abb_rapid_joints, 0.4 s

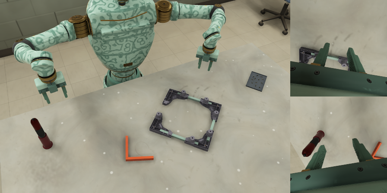R joints 112 66 -77 92 151 -144 76, 503 -417 266, 0 0 -100, -14 99 0, 66. L joints 91 77 -72 119 130 -119 42, 431 372 152, 0 0 -100, 64 77 0, 44. Torso joints 224. Base. Camera 1305 -285 1086, -62 22 -75, 33 94 0
T_ROB_R: MoveAbsJ [111.9,66.2,-77.0,92.4,151.5,-143.6,76.0], vmax, fine, tool0;
T_ROB_R: g_MoveTo 66.0;
T_ROB_L: MoveAbsJ [90.7,77.3,-72.3,119.4,130.3,-118.7,42.1], vmax, fine, tool0;
T_ROB_L: g_MoveTo 44.0;
Set_torso [223.9];
Set_base [0.0,0.0,0.0];

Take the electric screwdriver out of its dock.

T_ROB_R: MoveAbsJ [113.4,63.7,-79.5,72.2,143.9,-142.1,78.4], vmax, fine, tool0;
T_ROB_L: MoveAbsJ [91.0,77.3,-72.2,119.4,130.7,-119.0,42.3], vmax, fine, tool0;
Set_torso [222.8];
Set_base [0.1,-0.1,0.0];
